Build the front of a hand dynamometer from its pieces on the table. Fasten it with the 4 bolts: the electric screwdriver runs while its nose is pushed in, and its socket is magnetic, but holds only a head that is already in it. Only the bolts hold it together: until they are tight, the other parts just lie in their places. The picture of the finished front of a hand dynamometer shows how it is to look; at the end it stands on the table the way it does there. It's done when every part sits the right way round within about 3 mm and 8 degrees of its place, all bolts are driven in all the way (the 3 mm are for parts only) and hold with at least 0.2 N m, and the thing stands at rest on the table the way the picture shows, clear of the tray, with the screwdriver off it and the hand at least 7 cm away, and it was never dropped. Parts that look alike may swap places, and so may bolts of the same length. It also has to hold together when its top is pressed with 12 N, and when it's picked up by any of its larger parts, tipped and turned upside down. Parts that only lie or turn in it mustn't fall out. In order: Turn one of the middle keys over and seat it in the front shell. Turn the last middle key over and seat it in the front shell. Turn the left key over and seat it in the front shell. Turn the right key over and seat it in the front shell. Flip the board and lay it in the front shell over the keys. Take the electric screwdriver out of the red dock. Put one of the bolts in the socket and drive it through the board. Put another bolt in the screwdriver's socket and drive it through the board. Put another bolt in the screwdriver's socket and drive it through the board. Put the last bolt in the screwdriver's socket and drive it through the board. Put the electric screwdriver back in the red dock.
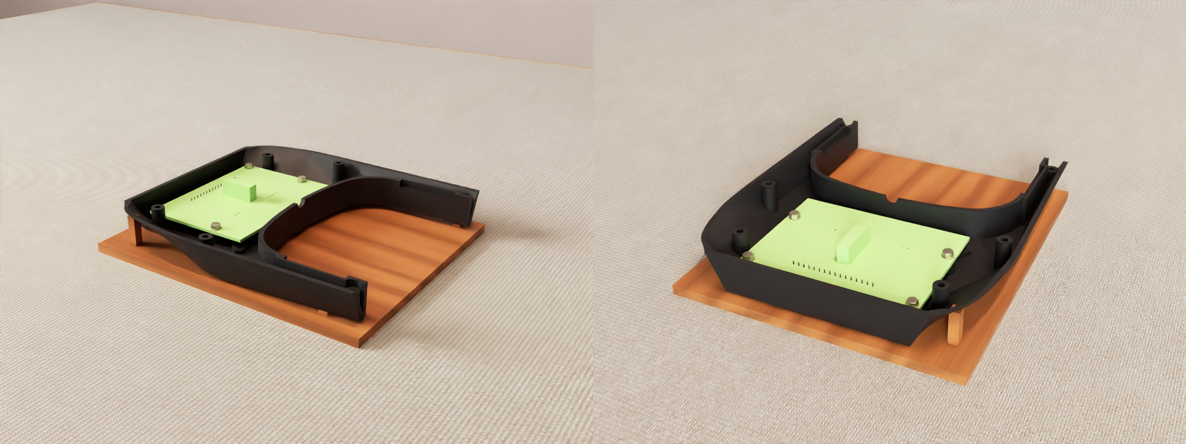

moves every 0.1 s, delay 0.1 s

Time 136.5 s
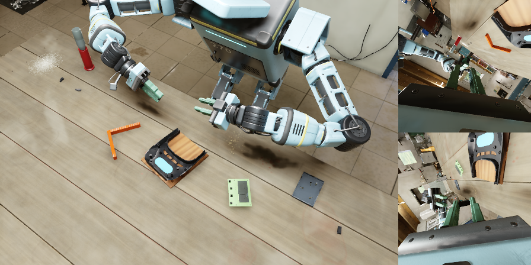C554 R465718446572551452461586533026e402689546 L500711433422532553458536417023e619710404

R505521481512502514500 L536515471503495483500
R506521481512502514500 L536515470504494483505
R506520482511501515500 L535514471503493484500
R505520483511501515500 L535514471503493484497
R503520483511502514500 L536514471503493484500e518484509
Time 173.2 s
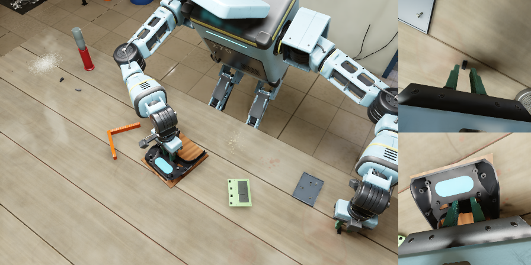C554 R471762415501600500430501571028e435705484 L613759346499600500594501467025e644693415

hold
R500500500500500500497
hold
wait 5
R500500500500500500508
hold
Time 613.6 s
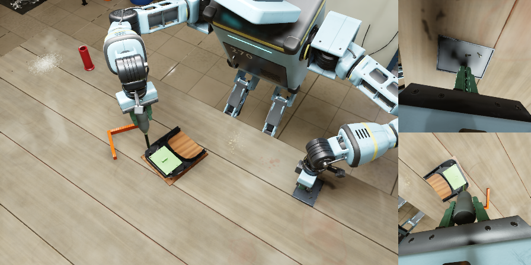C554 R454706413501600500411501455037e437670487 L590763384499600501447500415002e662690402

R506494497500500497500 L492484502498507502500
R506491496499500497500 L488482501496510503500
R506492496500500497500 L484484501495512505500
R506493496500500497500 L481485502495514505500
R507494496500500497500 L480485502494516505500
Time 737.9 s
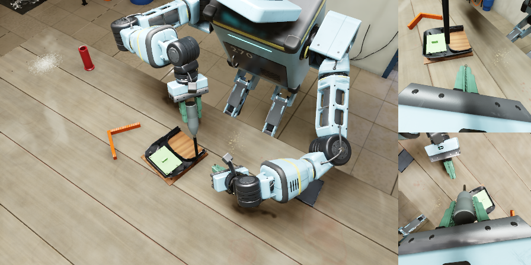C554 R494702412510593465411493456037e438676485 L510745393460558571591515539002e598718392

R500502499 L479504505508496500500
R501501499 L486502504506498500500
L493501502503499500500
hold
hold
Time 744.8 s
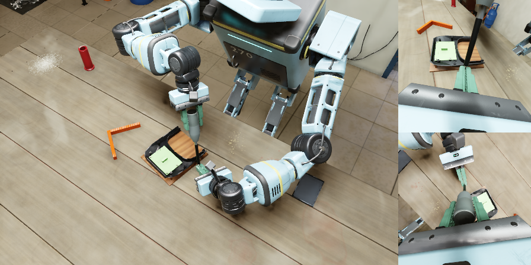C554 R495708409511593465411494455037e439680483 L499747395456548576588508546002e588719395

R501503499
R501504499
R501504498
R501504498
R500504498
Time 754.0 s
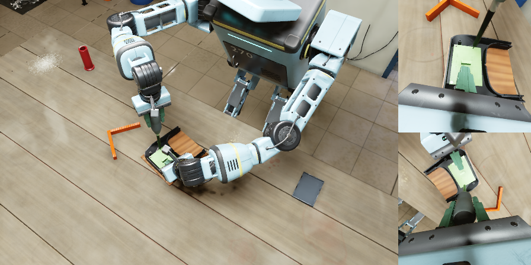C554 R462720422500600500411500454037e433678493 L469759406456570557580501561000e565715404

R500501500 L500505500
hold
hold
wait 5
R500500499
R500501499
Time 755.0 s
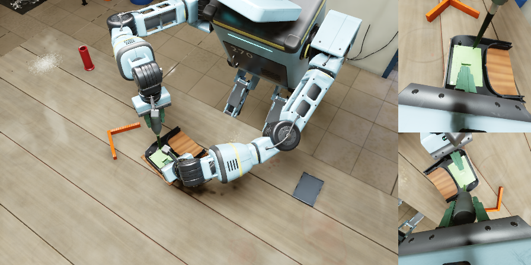C554 R462720422500600500411500454037e433678493 L469759406456570557580501561000e565715405

hold
R500501500
hold
R500501500
R500501501
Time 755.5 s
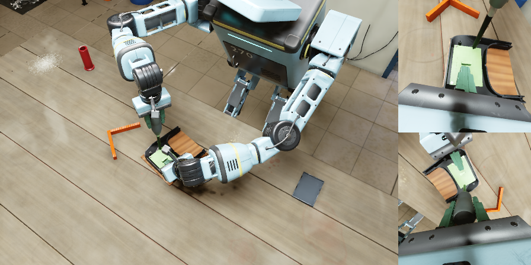C554 R462721422500600500411500454037e433679493 L469759406456570557580501561000e565715405

R499501501
R499501500
R499501499
R500501498
hold
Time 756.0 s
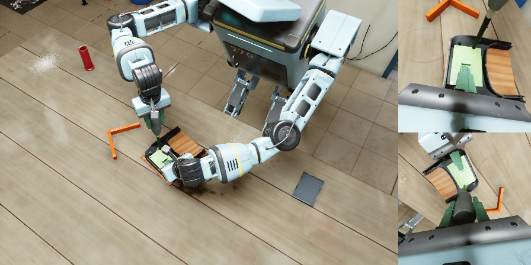C554 R462722422500600500411500454037e433679493 L469759406456570557580501561000e565715405

R500501500
hold
R500501500
hold
hold
Re501513499
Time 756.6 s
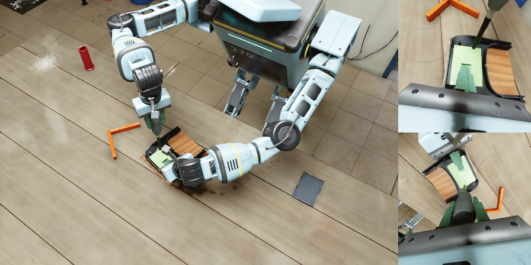C554 R462722422500600500411500454037e433679493 L469759406456570557580501561000e565715405

hold
hold
R500502500
R500504500
hold
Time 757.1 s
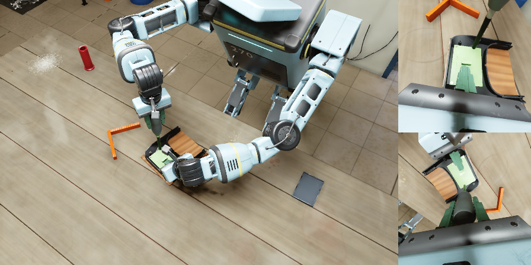C554 R462722422500600500411500454037e433682492 L469759406456570557580501561000e564715405

R500504499
R500505499
hold
R500505500
hold
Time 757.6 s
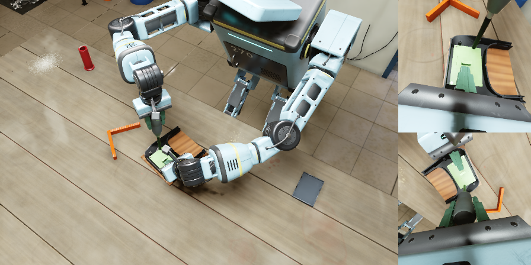C554 R462723422500600500411500454037e433683492 L469759406456570557580501561000e564715405

R500505500
R500506500
hold
hold
hold
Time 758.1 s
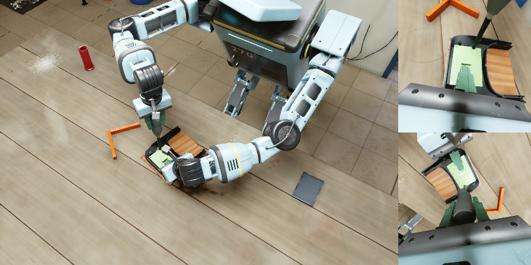C554 R462723422499600500411499454037e433683492 L469759406456570557580501561000e564715405

R500506499
hold
hold
R500506500
hold
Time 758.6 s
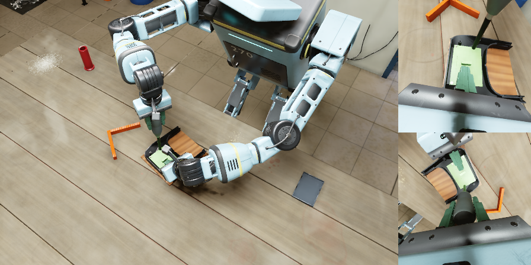C554 R462723422499600500411500454037e433683492 L469759406456570557580501561000e564715405

hold
hold
hold
R500506500
hold
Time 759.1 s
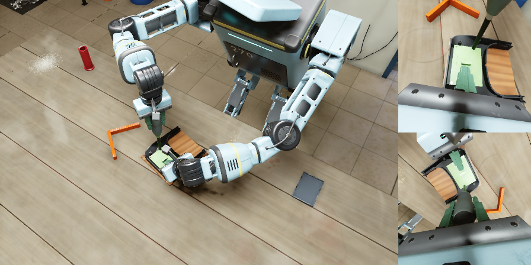C554 R462723422499600500411499454037e433683492 L469759406456570557580501561000e564715405

hold
R500506499
hold
R500506500
hold
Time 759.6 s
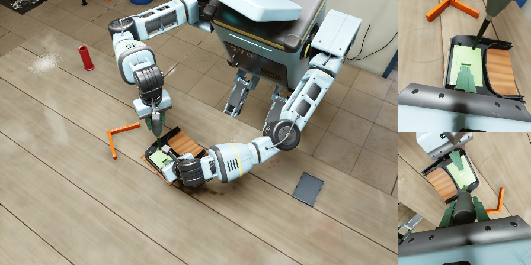C554 R462724422499600500411500454037e433683492 L469759406456570557580501561000e564715405

hold
R500506499
hold
R500507500
R500506500
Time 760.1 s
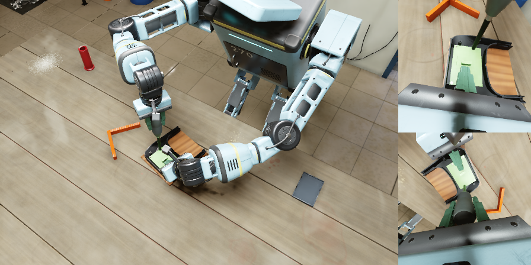C554 R462724422499600500411500454037e433683492 L469759406456570557580501561000e564715405

hold
hold
hold
hold
hold
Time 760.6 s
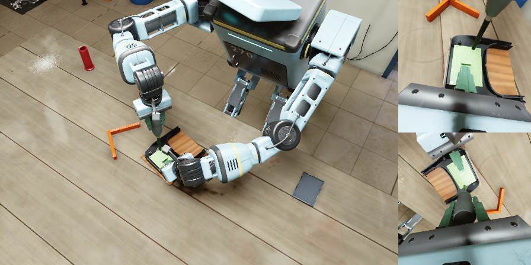C554 R462724422500600500411500454037e433683492 L469759406456570557580501561000e564715405

hold
Re503523498
hold
hold
hold
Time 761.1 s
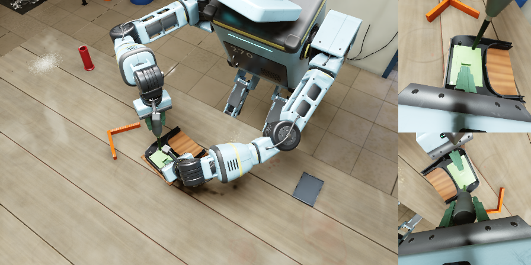C554 R462724422499600500411499454037e434688491 L469759406456570557580501561000e565715404

hold
hold
hold
hold
hold
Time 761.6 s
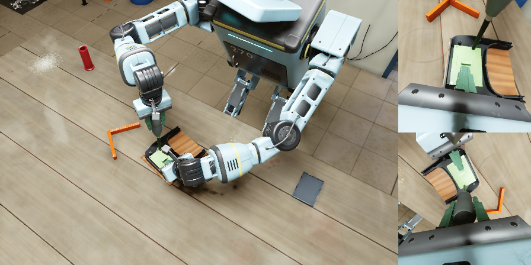C554 R462724422500600500411500454037e434688492 L469759406456570557580501561000e565715404

hold
hold
hold
hold
hold
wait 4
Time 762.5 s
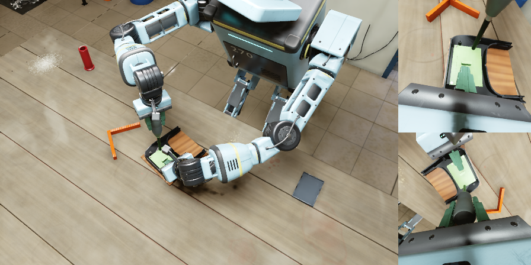C554 R462724422500600500411500454037e434688492 L469759406456570557580501561000e565715404

hold
hold
hold
hold
hold
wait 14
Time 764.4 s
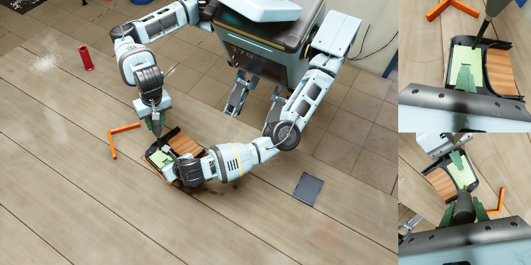C554 R462724422500600500411500454037e434688492 L469759406456570557580501561000e565715404

hold
hold
hold
hold
hold
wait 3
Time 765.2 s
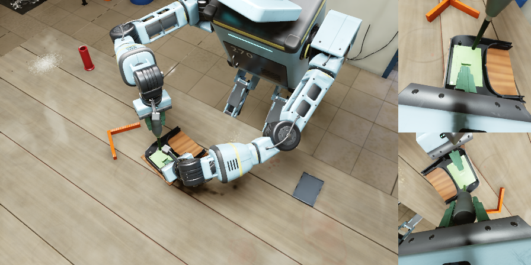C554 R462724422500600500411500454037e434688492 L469759406456570557580501561000e565715404

hold
hold
hold
hold
hold
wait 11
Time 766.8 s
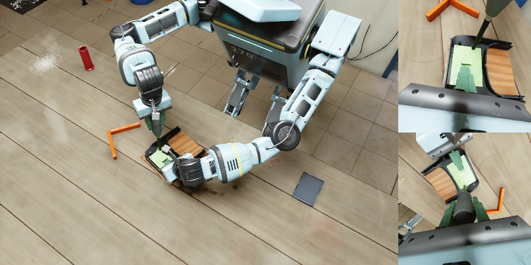C554 R462724422500600500411500454037e434688492 L469759406456570557580501561000e565715404

hold
hold
hold
hold
hold
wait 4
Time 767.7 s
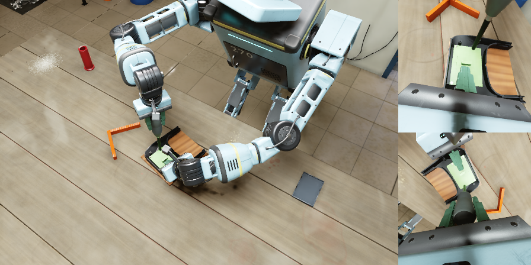C554 R462724422500600500411500454037e434688492 L469759406456570557580501561000e565715404

hold
hold
hold
hold
hold
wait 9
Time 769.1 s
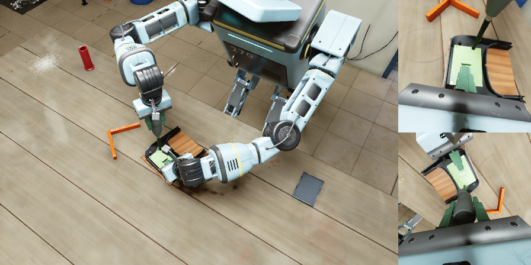C554 R462724422500600500411500454037e434688492 L469759406456570557580501561000e565715404

hold
hold
hold
hold
hold
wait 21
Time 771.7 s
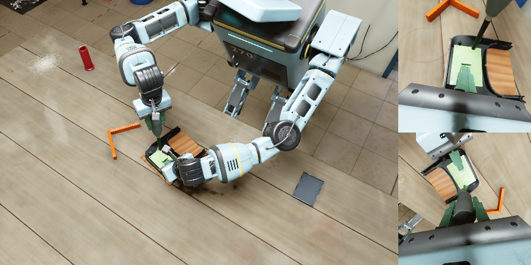C554 R462724422500600500411500454037e434688492 L469759406456570557580501561000e565715404

hold
hold
hold
hold
hold
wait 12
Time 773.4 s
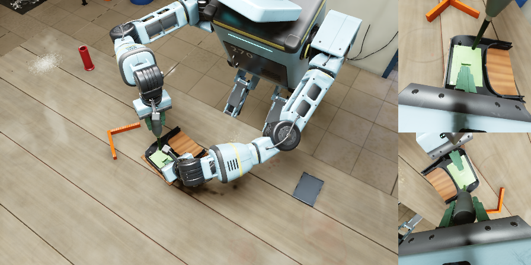C554 R462724422500600500411500454037e434688492 L469759406456570557580501561000e565715404

hold
hold
hold
hold
hold
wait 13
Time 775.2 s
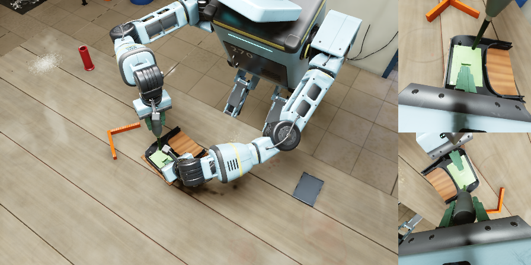C554 R462724422500600500411500454037e434688492 L469759406456570557580501561000e565715404

hold
hold
hold
hold
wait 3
R500505499e499499502
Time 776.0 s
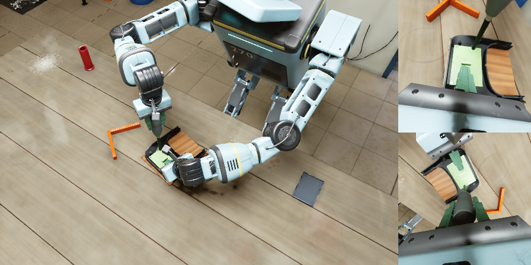C554 R462724422500600500411500454037e434688492 L469759406456570557580501561000e565715404

R500503499
R500501499e498493501
R500498499
R500494499e499489502
R501491501e498485503
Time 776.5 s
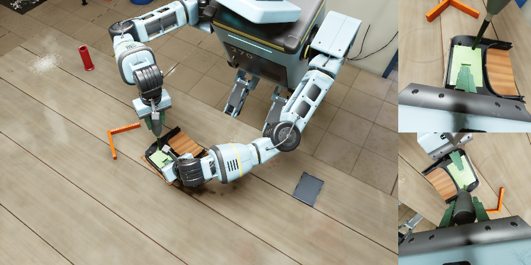C554 R462723422500600500411500454037e433685492 L469759406456570557580501561000e565716404

R501486504 L501504499
R502486510500502500500e496490507 L503502499
R504486517500503500500 L503499497
R505489527500503500500e489486521 L504494496
R503492537500504500500e486486529 L508488495499499499500
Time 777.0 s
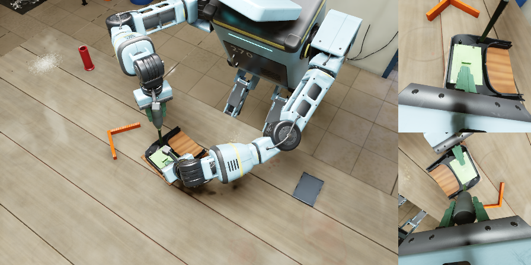C554 R464717427500600500410500456037e432679495 L470759405457570557580500561000e565714404

R499492541500506500500 L513482494498499498500
R492493542501506500500 L520480493497499496500
R483494542501506499500 L528479493496498495500
R476493540500506499500 L534477493495498494500e534492477
R472493539500506500500e490498547 L540478495495497492507
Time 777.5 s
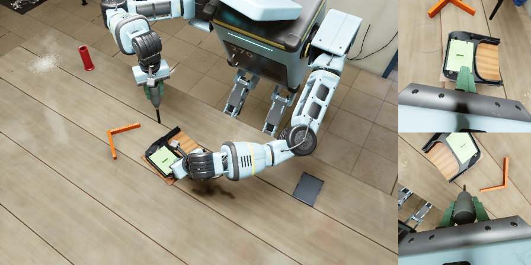C554 R459713449501600500406500466037e424676514 L481748402459576551578499563000e575712397

R471492539501506500500 L545481497494497491500
R471491539501506500500 L547482496493497491509e538487486
R470491539500506500500 L548484494493496491500
R469492539500506500500 L550487493494496492504
R469493539501506500500 L551490493494497491500
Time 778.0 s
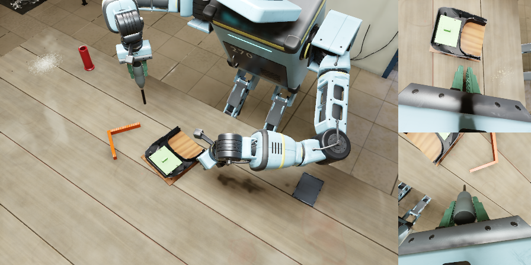C554 R443709471501600500403501477037e421675540 L505739399469587538573496569013e596706388

R470492538501506500500 L550490493493497491500
R471492537500507500500 L550492495493496492500e538485496
R471492537500507501500 L550492495493496492500
R471492538501506501500 L549491494493496492500
R470493539501506500500 L549490494493496492506
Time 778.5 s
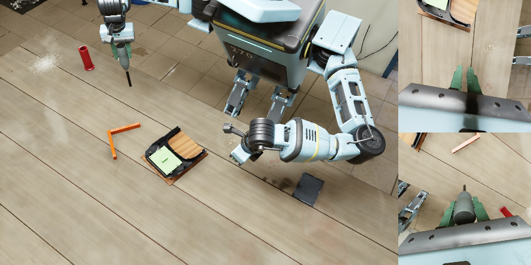C554 R427706491500600500401500489037e425676563 L533734396480595524567495575012e617700385

R469493539500506500500 L549489493492496492500
R469492538500506500500 L548488493492496492500
R471492537501506500500 L548487494493496492497
R472492537501506500500 L546487494493496493500
R471492538500506500500 L540489494493496494500
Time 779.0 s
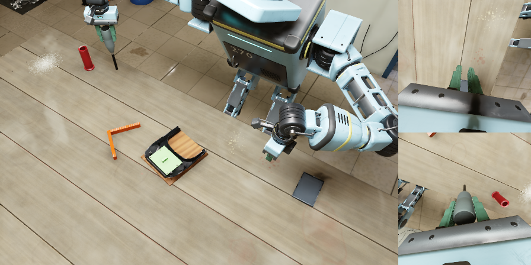C554 R410702512501600501400501500037e432677579 L559727393492599509560498580015e636693388

R471493538500506501500 L532492495495497495500
R471493539500506501500 L522494497497498496500
R471493537500506500500 L513496499498499498500
R468493533501506500500 L506498500
R467493526501506500500e499493498
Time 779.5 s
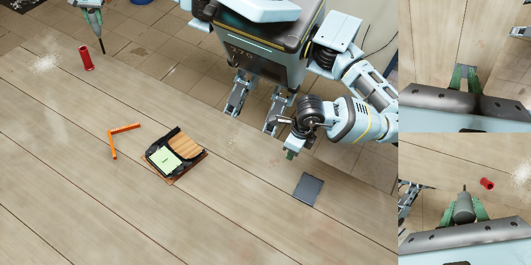C554 R394698533501600500401501512037e438677587 L572724391498600501556500583015e648688392

R469495516500505500500 L500500499500500499500
R471497510500504501500
R476498505501503501500e492496488
R484497502 Le501501499
R491498499500501501500e497497494 L501500500
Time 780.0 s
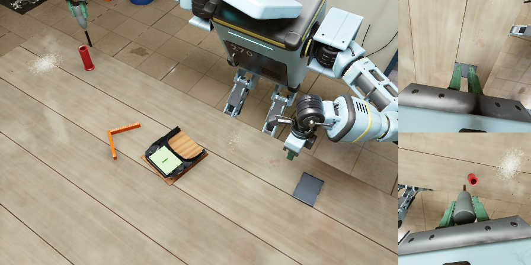C554 R379696541501600501402501520037e435675583 L572723391499600500556500583015e648687393

R494499499
R494496499
R494499499500501500500
R494499500e498497495
R494498501500501500500 L500500500e500503499
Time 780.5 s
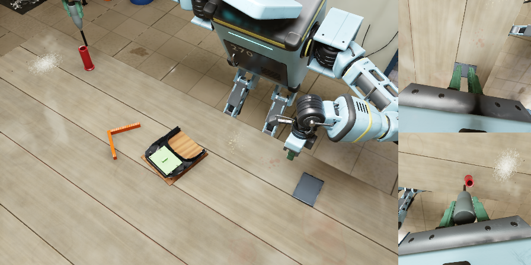C554 R375696541501600501402501521037e433674580 L572724391499600501556500583015e648687393

R494498501e499495496
R494499500 Le500503498
R492498501500501500500e501485498
R490500501501502500500e504471498 Le500503498
R488503500
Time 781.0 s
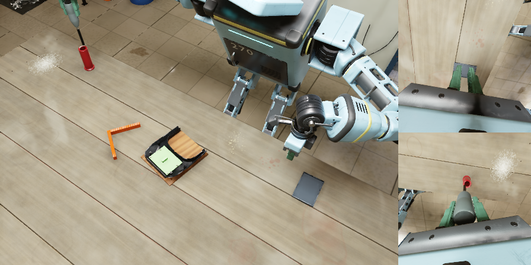C554 R372693541500600500403501522037e432672578 L572723391499600500556500583015e648687393

hold
hold
hold
hold
hold
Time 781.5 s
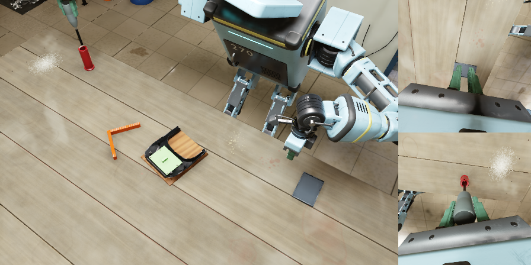C554 R370696542501600501403501524037e433666579 L572724391499600501556500583015e648687393

hold
hold
hold
hold
hold
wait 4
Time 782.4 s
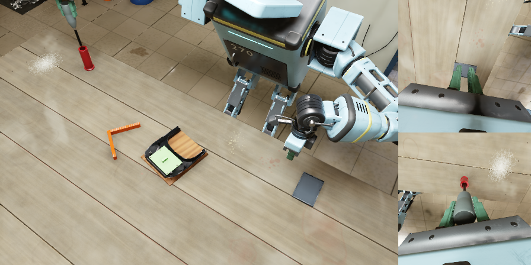C554 R369696541501600501403500523037e433664578 L572724391499600501556500583015e648687393

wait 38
R501501500
R501503500e501503502
R501507500e501504503
R501511500e501507504
R501514500 Le500501500
R501516501e505496506
